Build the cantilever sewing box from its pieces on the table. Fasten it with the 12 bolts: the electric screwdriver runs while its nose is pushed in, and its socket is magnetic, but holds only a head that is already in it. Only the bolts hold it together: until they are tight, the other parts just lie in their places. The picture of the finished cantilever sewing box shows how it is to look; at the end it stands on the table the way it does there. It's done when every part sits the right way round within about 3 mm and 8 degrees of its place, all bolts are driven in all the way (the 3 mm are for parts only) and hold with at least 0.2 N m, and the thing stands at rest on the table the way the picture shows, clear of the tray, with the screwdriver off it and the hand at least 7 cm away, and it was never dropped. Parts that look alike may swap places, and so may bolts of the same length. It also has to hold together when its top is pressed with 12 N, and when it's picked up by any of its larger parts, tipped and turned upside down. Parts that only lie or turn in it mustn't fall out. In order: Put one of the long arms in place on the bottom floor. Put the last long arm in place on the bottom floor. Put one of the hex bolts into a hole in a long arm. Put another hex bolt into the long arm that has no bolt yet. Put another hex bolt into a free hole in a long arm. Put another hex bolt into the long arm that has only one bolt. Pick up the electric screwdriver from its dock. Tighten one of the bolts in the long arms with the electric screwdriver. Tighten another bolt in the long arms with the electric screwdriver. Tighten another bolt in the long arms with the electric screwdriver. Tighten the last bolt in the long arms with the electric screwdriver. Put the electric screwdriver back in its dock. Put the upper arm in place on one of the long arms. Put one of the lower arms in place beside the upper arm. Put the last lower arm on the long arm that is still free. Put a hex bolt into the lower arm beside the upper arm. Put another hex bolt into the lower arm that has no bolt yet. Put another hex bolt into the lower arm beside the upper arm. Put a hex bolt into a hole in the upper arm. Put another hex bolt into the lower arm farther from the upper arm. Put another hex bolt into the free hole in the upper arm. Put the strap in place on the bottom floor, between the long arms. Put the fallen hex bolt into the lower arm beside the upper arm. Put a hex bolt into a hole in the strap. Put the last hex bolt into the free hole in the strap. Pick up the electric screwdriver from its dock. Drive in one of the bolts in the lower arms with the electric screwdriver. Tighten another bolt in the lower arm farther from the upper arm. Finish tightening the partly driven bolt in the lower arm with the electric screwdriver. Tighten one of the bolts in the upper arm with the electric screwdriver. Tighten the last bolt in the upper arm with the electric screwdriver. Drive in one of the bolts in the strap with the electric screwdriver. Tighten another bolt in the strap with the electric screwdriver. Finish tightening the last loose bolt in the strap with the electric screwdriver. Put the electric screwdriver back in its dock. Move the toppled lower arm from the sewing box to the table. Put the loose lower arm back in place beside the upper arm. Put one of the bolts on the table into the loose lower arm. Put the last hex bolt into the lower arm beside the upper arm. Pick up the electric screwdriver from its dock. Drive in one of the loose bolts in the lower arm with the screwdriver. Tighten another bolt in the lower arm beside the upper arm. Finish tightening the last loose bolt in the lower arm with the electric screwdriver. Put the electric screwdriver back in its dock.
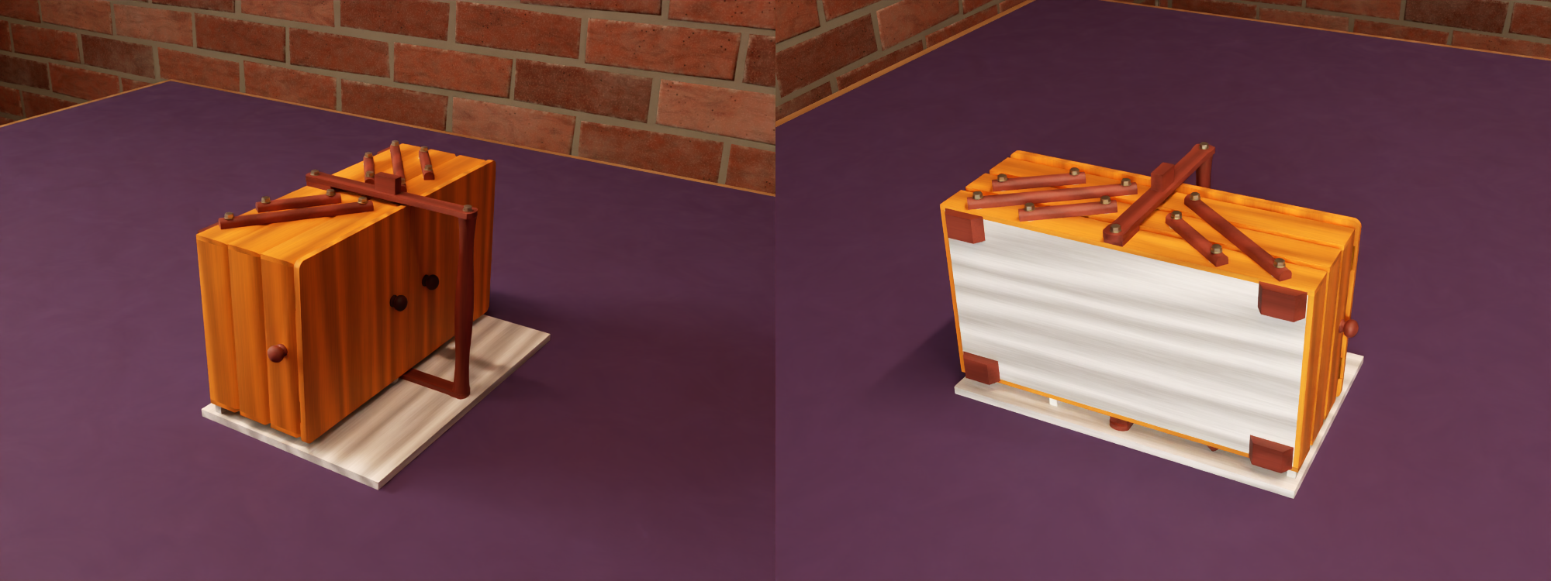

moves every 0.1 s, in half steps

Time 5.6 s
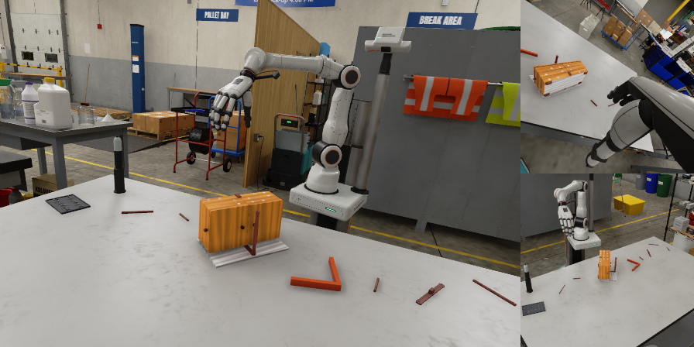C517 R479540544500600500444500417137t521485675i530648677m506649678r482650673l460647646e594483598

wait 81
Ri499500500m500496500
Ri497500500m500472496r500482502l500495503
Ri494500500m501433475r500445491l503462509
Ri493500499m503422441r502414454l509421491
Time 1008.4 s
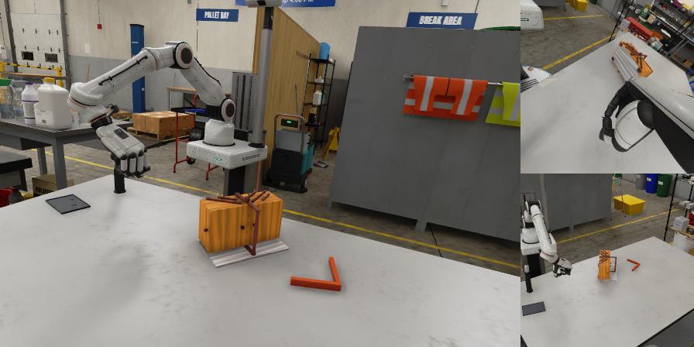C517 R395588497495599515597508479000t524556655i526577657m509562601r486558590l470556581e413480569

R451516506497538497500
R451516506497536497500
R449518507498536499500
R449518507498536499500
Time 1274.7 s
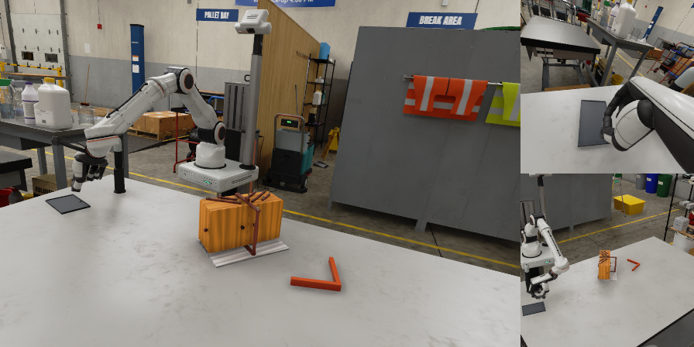C517 R341605501469595493451490586000t524558654i526575656m509562597r486558586l469557578e417503564

R491490494504464501500
R491492494504462501500
R491492494503462503500
R492494492503464503500
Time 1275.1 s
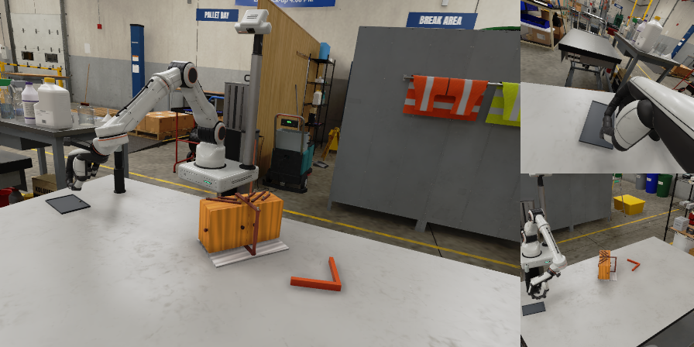C517 R339604499470595487428487568000t524558654i526575656m509562597r486558586l469557578e420497570

R490494491504464501500
R490496491502462501500
R490496491502464501500
R490498491502464501500
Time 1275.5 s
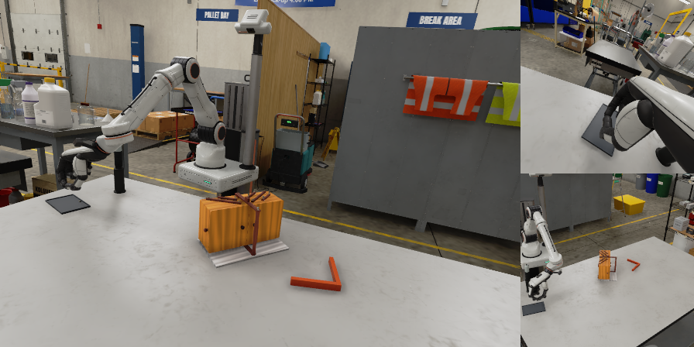C517 R337603496474595482412485545000t524558654i526575656m509562597r486558586l469557578e420492575

R490498489500462500500
R490498489500462500500
R488498489500464500500
R488500491500464500500
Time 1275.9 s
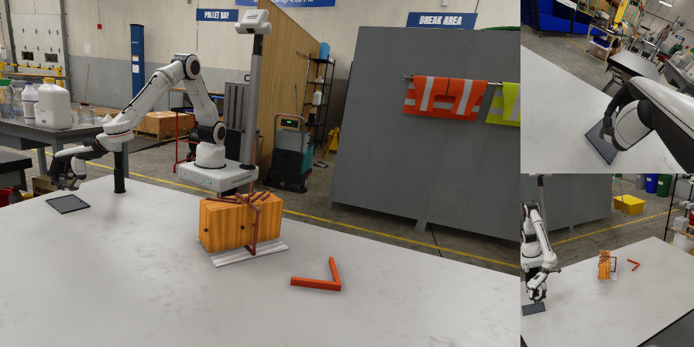C517 R335604492481595477403484518000t524558654i526575656m509562597r486558586l469557578e420489580

R490500491498464499500
R490500489498462499500
R486498490498462499500
R484498490498464499500
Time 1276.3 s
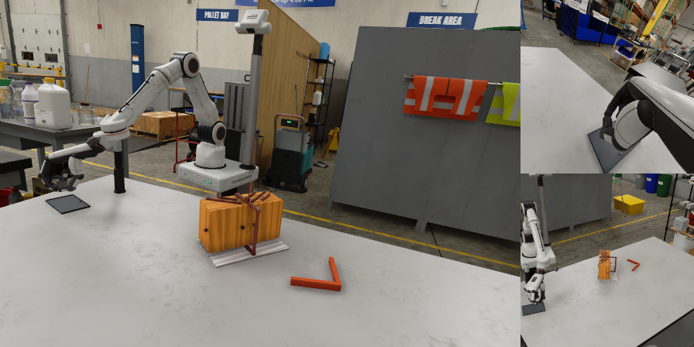C517 R333604490487596474401485492000t524558654i526575656m509562597r486558586l469557578e417488585

R487498493498470499500
hold
hold
R499498502498500499500
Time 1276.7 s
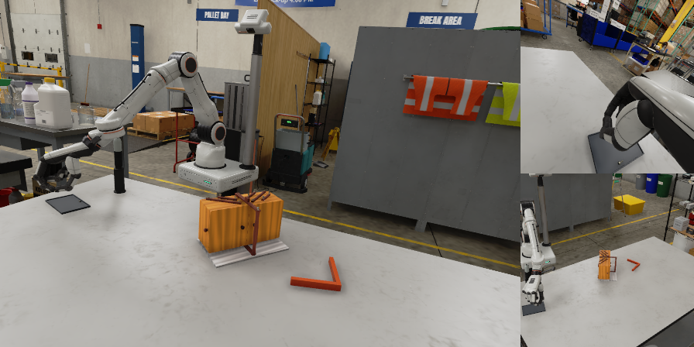C517 R332604488492596472404485476000t524558654i526575656m509562597r486558586l469557578e415487586

hold
hold
hold
hold
R499498498499496502500
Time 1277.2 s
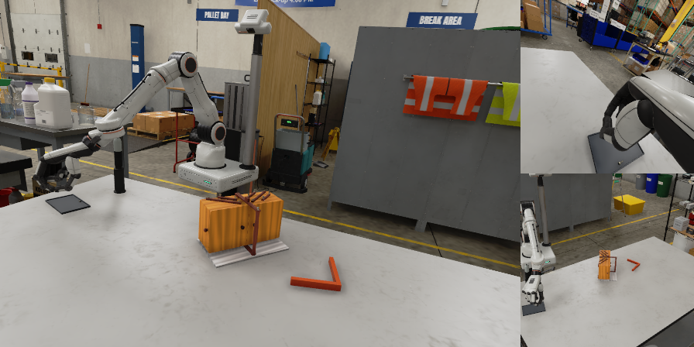C517 R331604488492595471404485476000t524558654i526575656m509562597r486558586l469557578e415487586

R493496494498490501500
R488496489498484499500
R487496486498478499500
R485498486498472501500
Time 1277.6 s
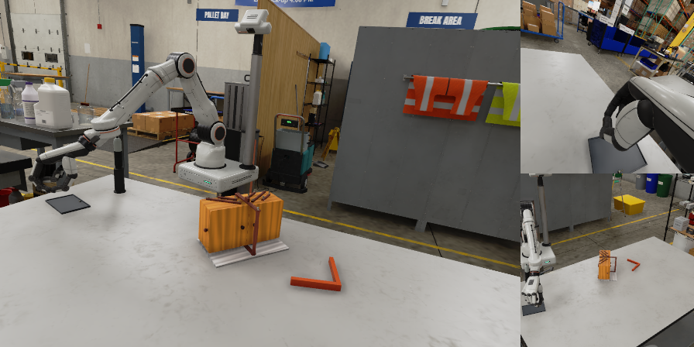C517 R330604485496595470408485465000t524558654i526575656m509562597r486558586l469557578e413488586

R486496490498468501500
R489498495500466500500
R490498499500466500500
R490500506501468498500
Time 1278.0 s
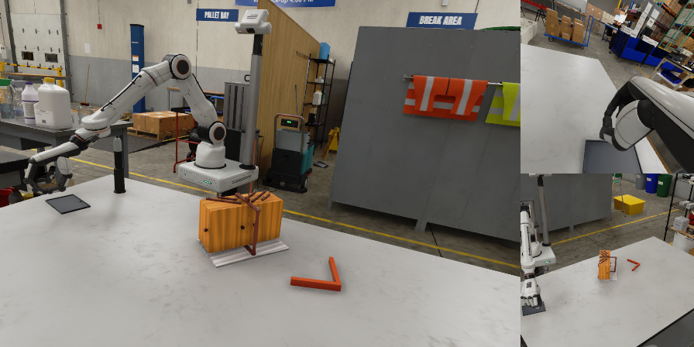C517 R328605484503595470420484443000t524558654i526575656m509562597r486558586l469557578e407490587

R493500511501470498500
R498502514501476498500
R499500512501482498500
R500498508500488500500
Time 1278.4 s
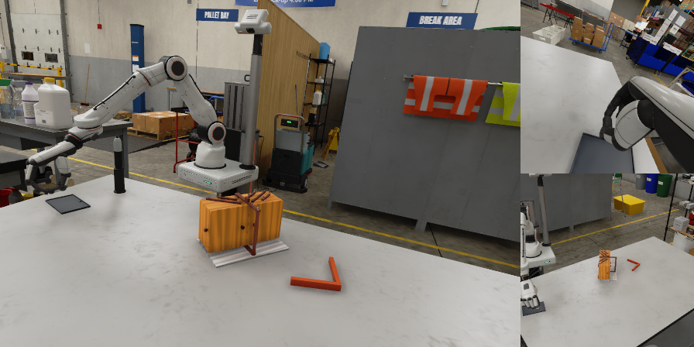C517 R327606486509596472431486429000t524558654i526575656m509562597r486558586l469557578e403492588

R500500506
hold
hold
hold
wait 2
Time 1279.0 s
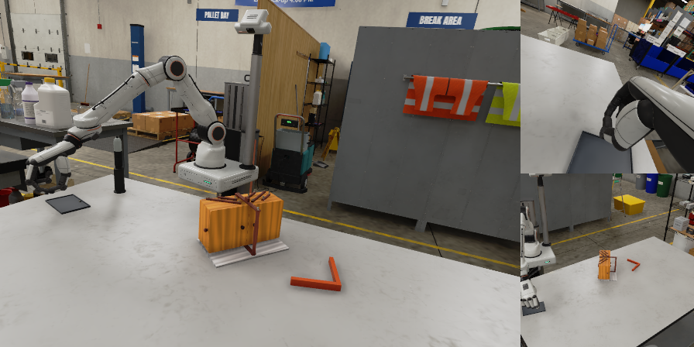C517 R327606486510596473433486427000t524558654i526575656m509562597r486558586l469557578e403492589

R501500504501490498500
R499502510502476499500
R498506516504466499500
R499510520504464499500
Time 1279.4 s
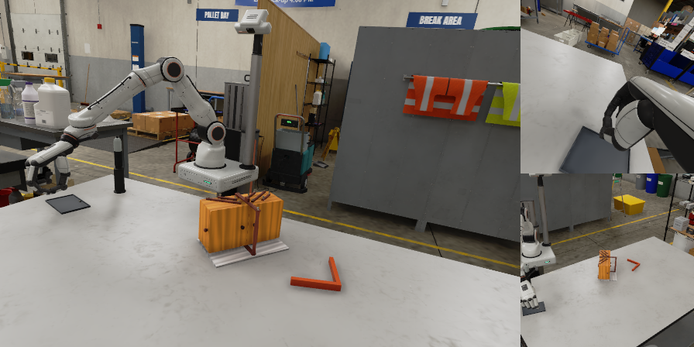C517 R327607488513596476442487419000t524558654i526575656m509562597r486558586l469557578e399494589

R502514523504464499500
R504514526504464499500
R507514529505462497500
R508516531505464497500
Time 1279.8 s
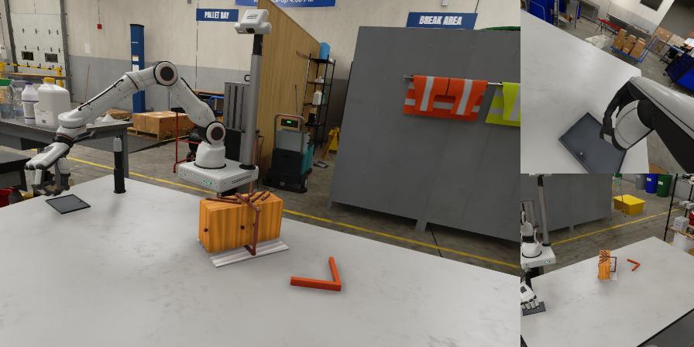C517 R329611494520597485470492405000t524558654i526575656m509562597r486558586l469557578e393499588

R510518532507464498500
R512518532509464498500
R512518534509464498500
R514518535507462498500
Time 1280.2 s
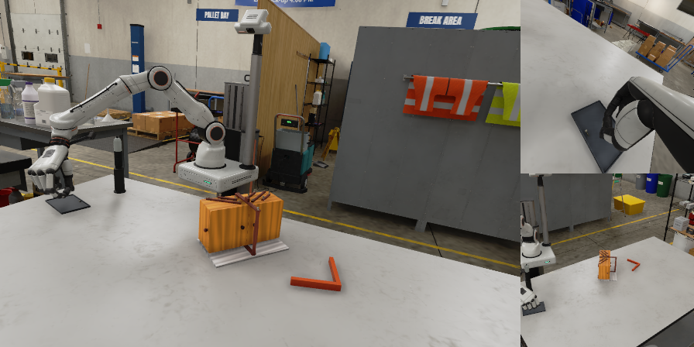C517 R331615501523597497497497400000t524558654i526575656m509562597r486558586l469557578e387504587

R512518532507466498500
R512518526507472498500
R510512519505482497500
R504504507502494499500
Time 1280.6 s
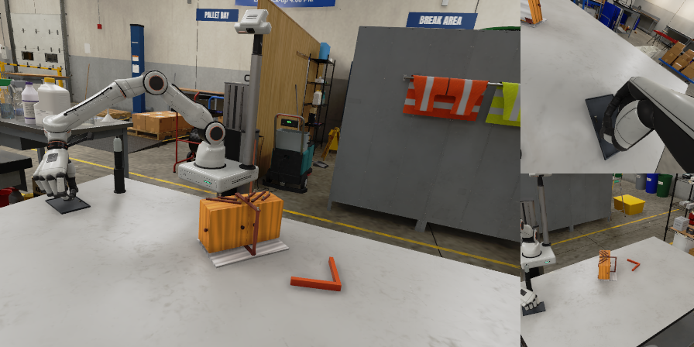C517 R334619507524597506518501402000t524558654i526575656m509562597r486558586l469557578e384509586

hold
hold
hold
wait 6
R501498502
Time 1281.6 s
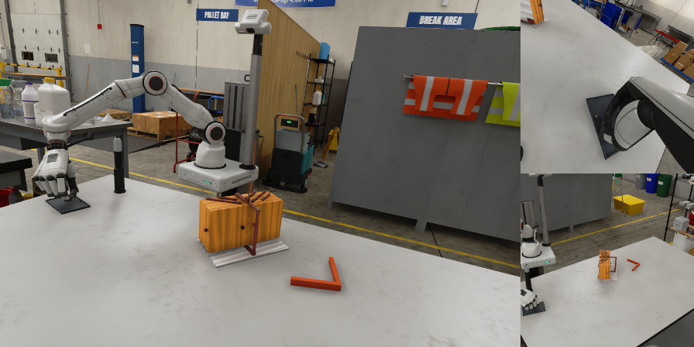C517 R334619507524597506518502402000t524558654i526575656m509562597r486558586l469557578e384509586

R509498504501500498500
R521496506500500492500
R529498508499500487500
R530502510498502483500
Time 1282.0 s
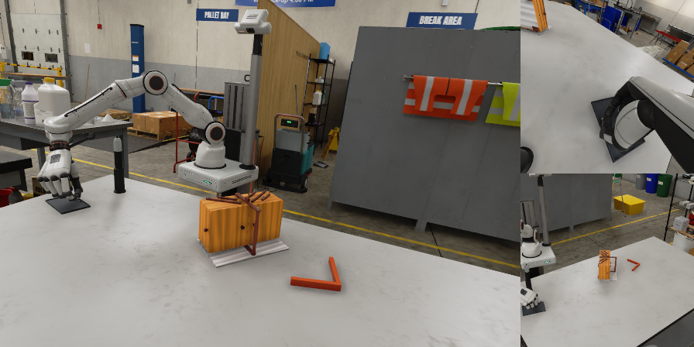C517 R339619509530595506518500402000t524558654i526575656m509562597r486558586l469557578e384509586

R527504509498502483500
R519506507499500489500
R514508504500500494500
R508508502
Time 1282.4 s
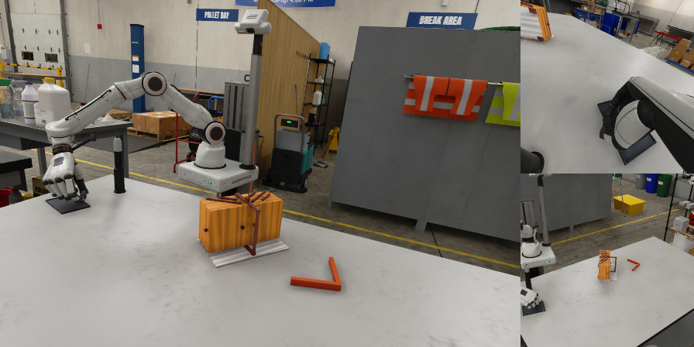C517 R343621509537593505518498402000t524558654i526575656m509562597r486558586l469557578e383510586

hold
R499500502
R496500501
R492500498
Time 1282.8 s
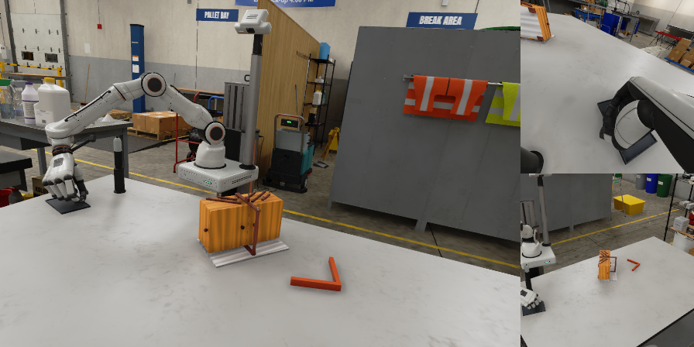C517 R342621509537593505518498402000t524558654i526575656m509562597r486558586l469557578e382511586

R492498498
R492496500
R492498500
R492498500
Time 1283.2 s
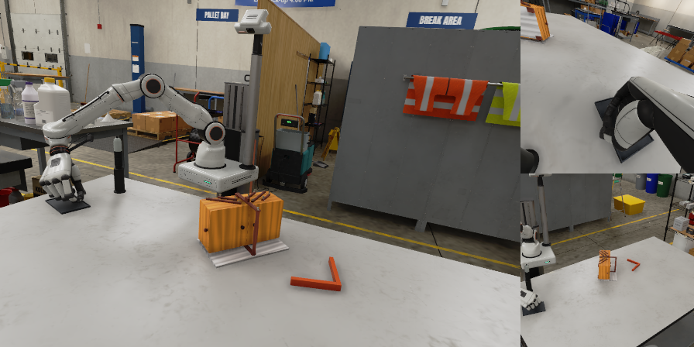C517 R340621509537593505518498402000t524558654i526575656m509562597r486558586l469557578e381512586

R492498500
R492498500
R492500500
R492498500
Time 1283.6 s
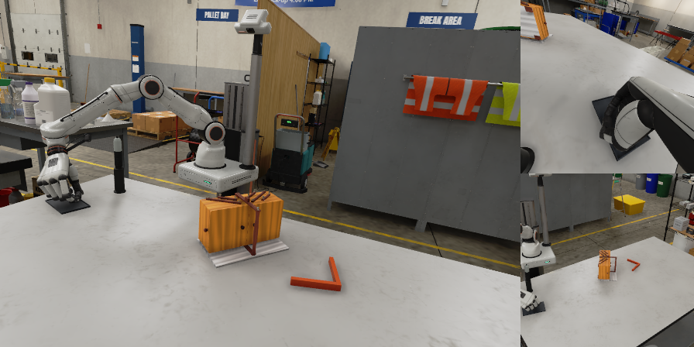C517 R338621509537593505518498402000t524558654i526575656m509562597r486558586l469557578e380514586

R492498500
R492498498
R492498498
R492498500
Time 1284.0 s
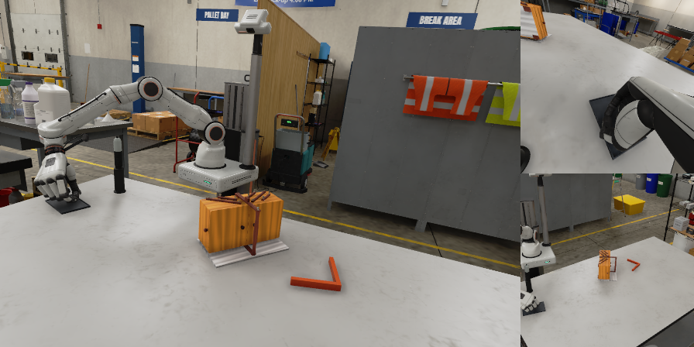C517 R336621508537593505518498402000t524558654i526575656m509562597r486558586l469557578e379515585

R492498500
R490498499
R492498500
R492498500
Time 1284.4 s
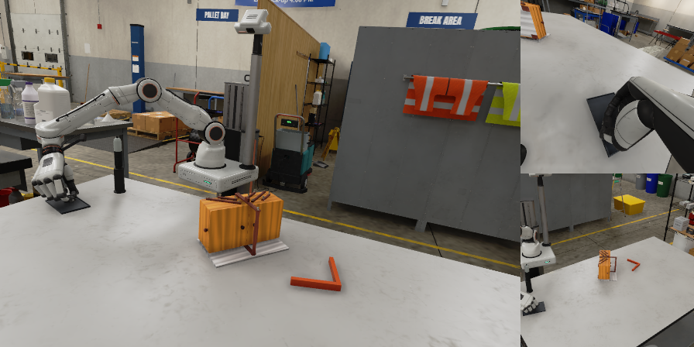C517 R334621508537593505518498402000t524558654i526575656m509562597r486558586l469557578e378517585

R492498498
R492498498
R492498498
R492498500
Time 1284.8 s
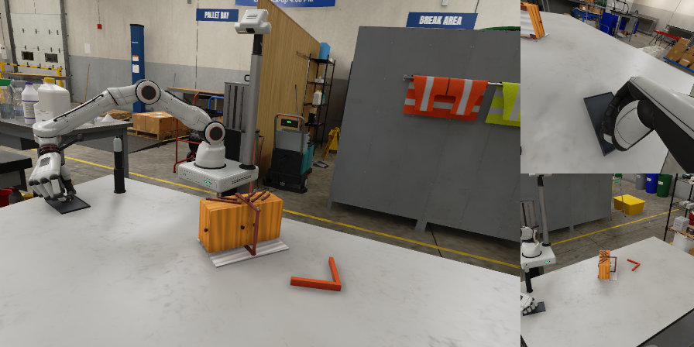C517 R331621507537593505518498402000t524558654i526575656m509562597r486558586l469557578e377519585

R492498500
R492498500
R492498498
R494500498
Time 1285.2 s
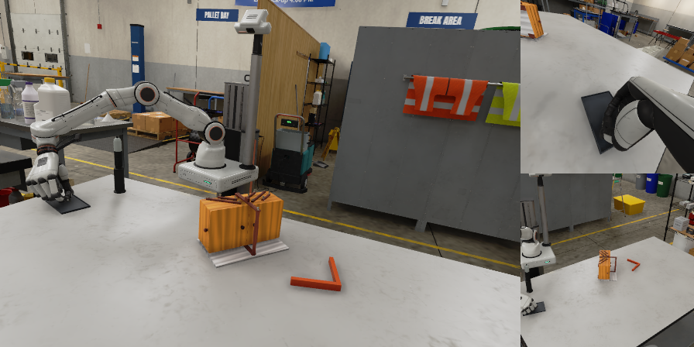C517 R329621507537593505518498402000t524558654i526575656m509562597r486558586l469557578e375521584

R494494498500490506500t500501500i500499500m500500501r500500501
R497486497500478515500t500498500i500502500m500500503r500500503l501500502
R495484495499472518500t500496500i499505500r499501505l500500504
R489488493499472518500t500496500m500500503r499501505
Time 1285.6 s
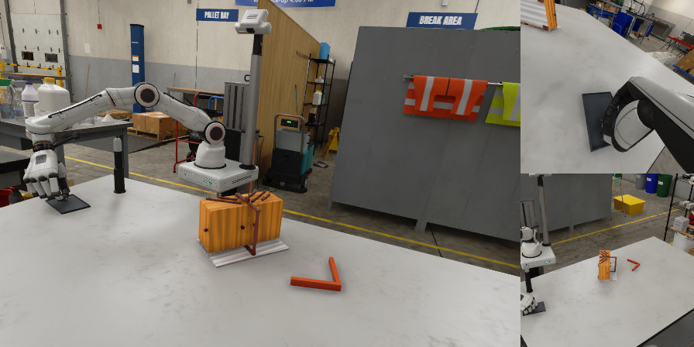C517 R328619506528595509531500405000t524556654i526577657m509562599r486558589l470557580e376522583

R482494491499478512500m500500503r500500503
R476498490m500500503r500499502l500500502
R481500495t500499500m500500503
R492498498m500500503r500499502l501499501
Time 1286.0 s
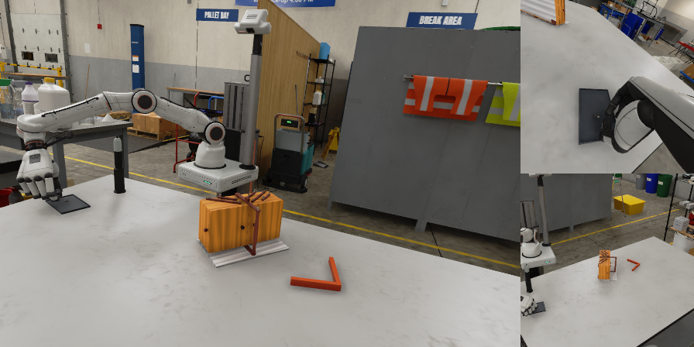C517 R323619505522597511540502408000t524553654i526581657m509561603r486558593l469557584e374529580

R500498500m500500503l501499501
R502498501499500502500
hold
hold
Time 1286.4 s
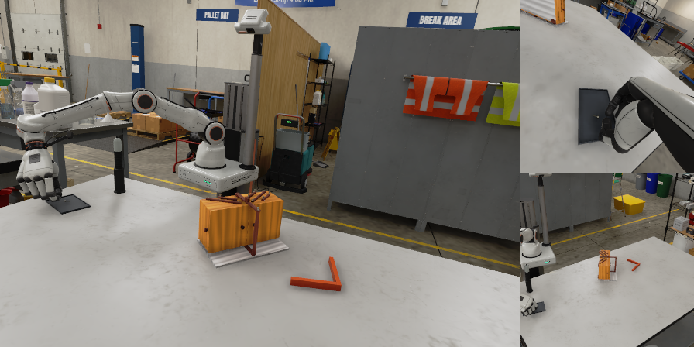C517 R323619505522597511540502408000t524553654i526581657m509561605r486557594l470556584e374529580

hold
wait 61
R509500506496498499500
R520500511489496495500
R523504514487496495500
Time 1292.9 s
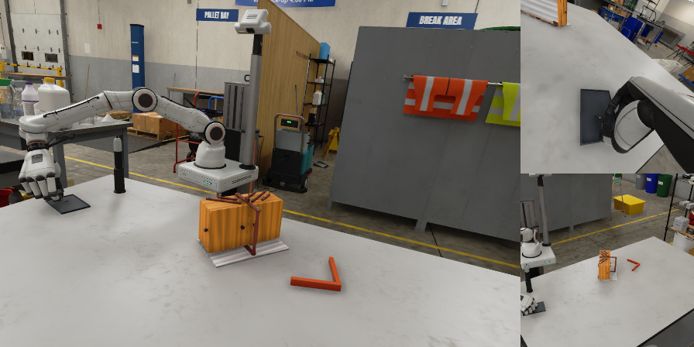C517 R324619505522597509541499409000t524553654i526581657m509561605r486557594l470556584e374527581

R522512512489496495500
R513514507493498496500
R505510503
R501504502
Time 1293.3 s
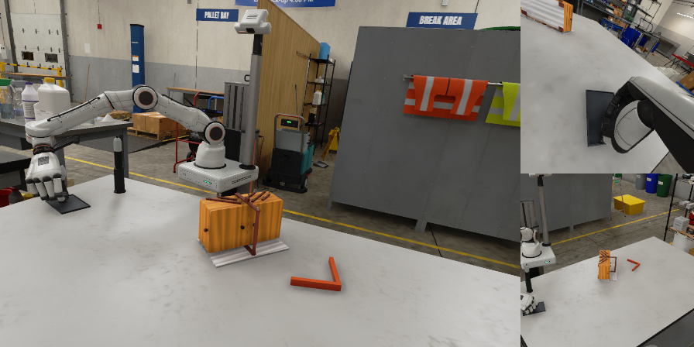C517 R327622507525597503543492410000t524553654i526581657m509561605r486557594l470556584e374525583

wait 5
R502500501
hold
R502500501
hold
Rt500500501
hold
hold
Rt500501501i500498500
Rt500504500i501495500
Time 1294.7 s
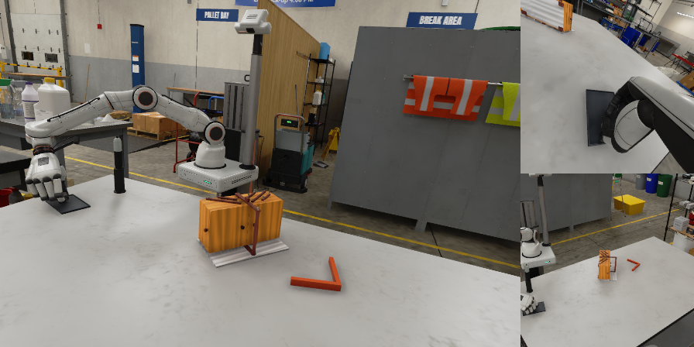C517 R327622507525597503543492410000t525554655i526580657m509561605r486557594l470556584e374525583

Rt500504500
Rt500504500i501495500
Rt500499500i500499499r500500499
R502496501t500500499i500499499m500500498r500500498l501500499
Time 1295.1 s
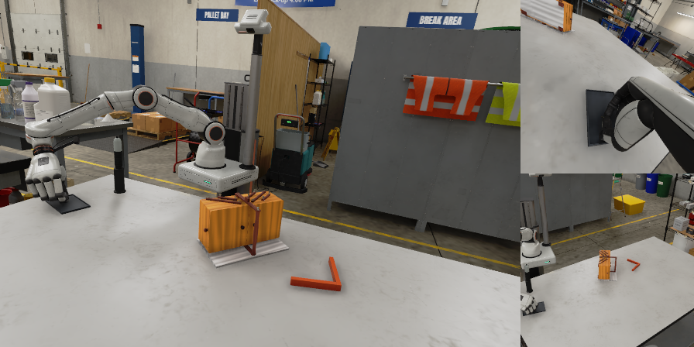C517 R327622507525597503543492410000t525555655i527577657m509561605r486557594l470556584e374525583

R502492501m500500497r500500497l501500498
R501488502t500501499i500498499m500500496r500501497l500500497
R501486502r500501497
R502486501
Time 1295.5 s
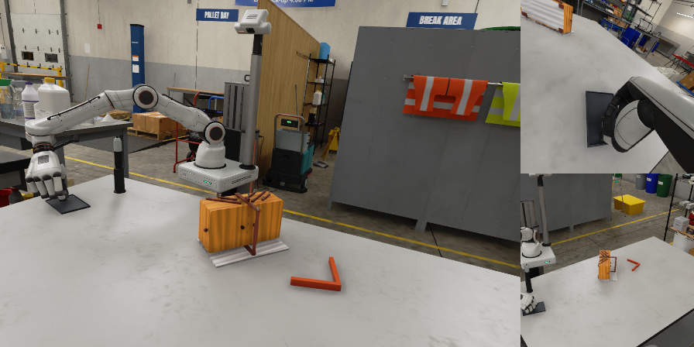C517 R327620507525597503543492410000t524555654i526576657m509562601r486558591l469556582e374524583

R502486501
hold
hold
hold
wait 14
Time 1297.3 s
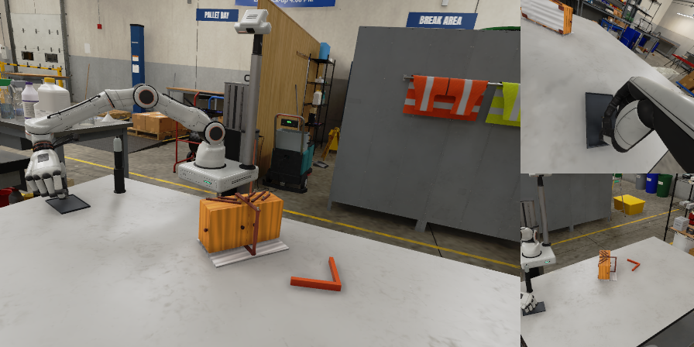C517 R327619507525597503543492410000t524555654i526576657m509562601r486558590l469556581e375524583

R506492500500498500500
R516484494500494500500
R530478489498488499500
R545478485498484499500
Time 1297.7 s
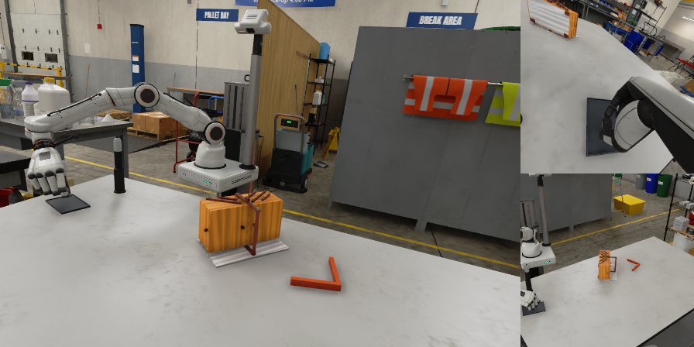C517 R332616505525597504548491413000t524555654i526576656m509562601r486558590l469556581e376522582

R560478483498480499500
R571478481498476499500
R580476479496472499500
R590476478495470497500
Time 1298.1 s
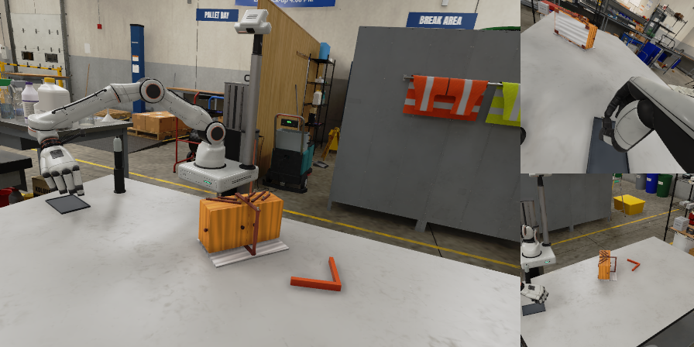C517 R348611500524597506564489424000t524555654i526576656m509562601r486558590l469556581e382517579

R594474479495470497500
R597474477492470498500
R597474477492470498500
R596474479492472498500
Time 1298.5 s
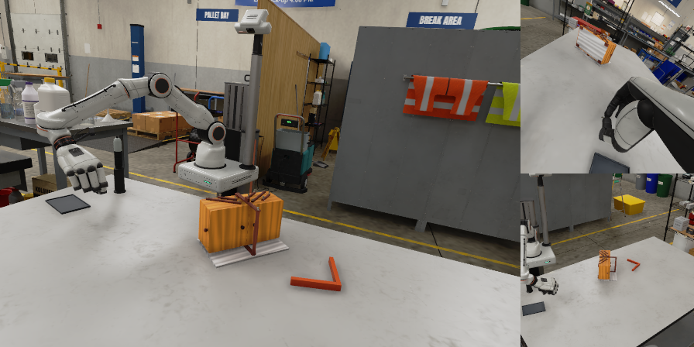C517 R369606495523597506580485441000t524555654i526576656m509562601r486558590l469556581e391511575

R596474481490472497500
R595476485490474499500
R594476487488474499500
R596472488488476499500
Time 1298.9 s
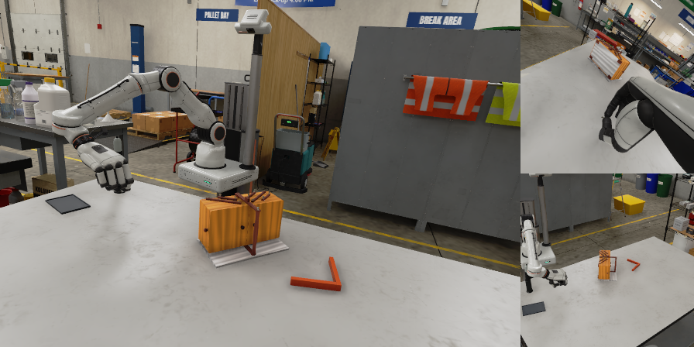C517 R390600492521598502590482460000t524555654i526576656m509562601r486558590l469556581e401503573

R599472486488476499500
R597472484485476500500
R595472483485476500500
R595470483485476502500
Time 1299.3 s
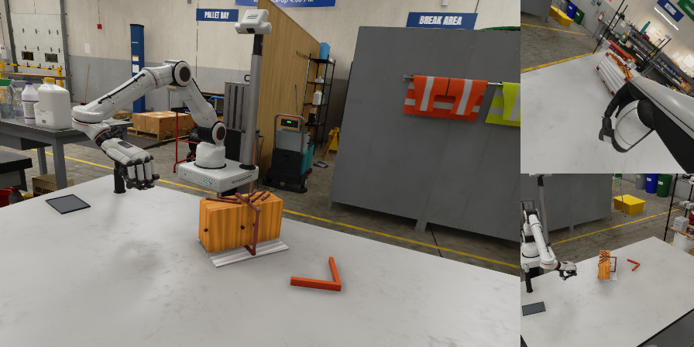C517 R411595488519598496596481479000t524555654i526576656m509562601r486558590l469556581e412497574

R595470483485478502500
R595470485483478502500
R597472486481476501500
R597474486481476503500
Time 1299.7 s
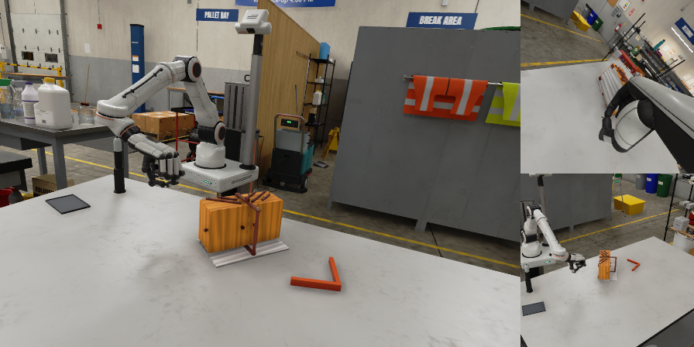C517 R432589483517598486598483499000t524555654i526576656m509562601r486558590l469556581e422492575

R596474488483476504500
R600474489483476504500
R599472486481476501500
R597470486481476501500
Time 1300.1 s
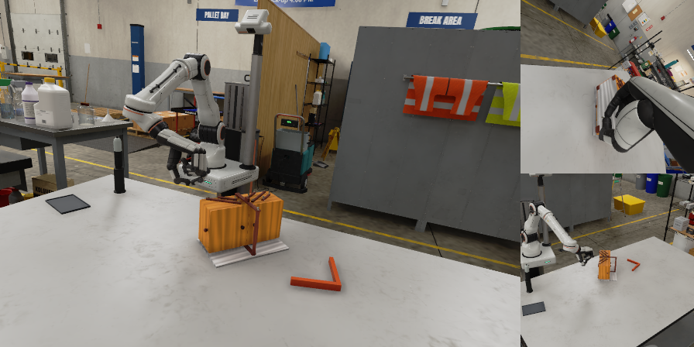C517 R451584480517596477598487517000t524555654i526576656m509562601r486558590l469556581e431488577

R594470487479476503500
R595472492479476503500
R592476495481476501500i500499500
R583478497484478500500
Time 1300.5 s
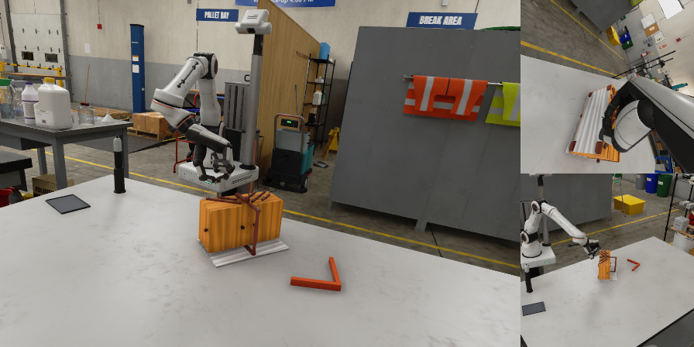C517 R475578477520592466592495539000t524555654i526576657m509562601r486558590l469556581e439487579

R573482498485480500500
R562488500487482501500
R551494501490486499500
R538502504492488498500
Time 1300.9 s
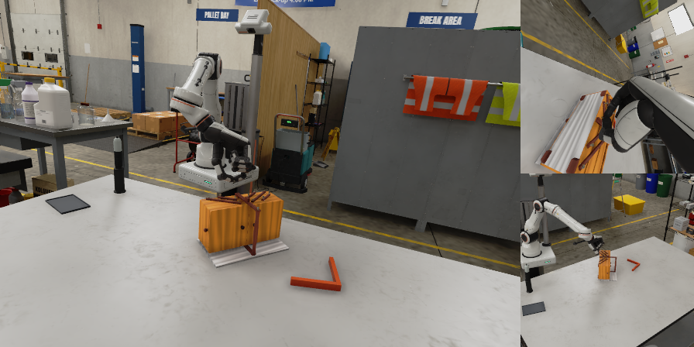C517 R487576476523589461587500549000t524555654i526576657m509562601r486558590l469556581e444486579

R524508504494492498500i500499499
R510512503
R501510502
hold
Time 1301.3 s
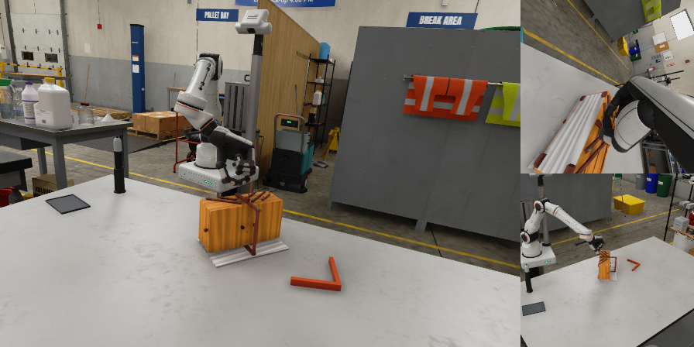C517 R491579476524588460585500552000t524555654i526576657m509562601r486558590l469556581e445487578

hold
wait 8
R499500502
R500502494
R502506484
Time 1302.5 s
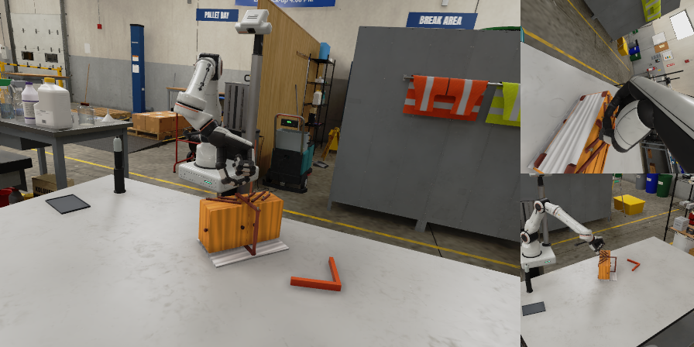C517 R491579475525588459585500552000t524555654i526576657m509562601r486558590l469556581e445487578

R502510484
R503510490
R501508496
R501504498
